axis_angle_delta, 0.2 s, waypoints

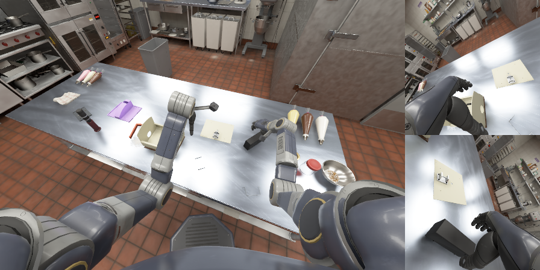R 593 -398 125, 12 -23 -97, 89 45 0, 75, tips 15 1 124, 21 92 125, 4 92 125, -12 92 122, -27 93 108. L 531 14 328, 0 0 -100, -100 0 0, 96, tips 15 12 123, 21 -106 124, 4 -106 125, -13 -107 122, -28 -104 102. Base. Camera 108 -7 802, 59 -4 -80, -7 -100 0

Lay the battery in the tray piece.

right position: 0.2 0.1 -1.2; rotation: 0.05 -0.25 0.97 0.8; gripper: 7.5; thumb: 0.0 0.0 0.0; index: 0.0 -0.1 0.0; middle: 0.0 0.0 0.0; ring: 0.0 0.0 0.0; little: 0.0 0.1 0.0
left rotation: -0.96 -0.27 0.02 0.1
base: 0.0 0.0 0.0
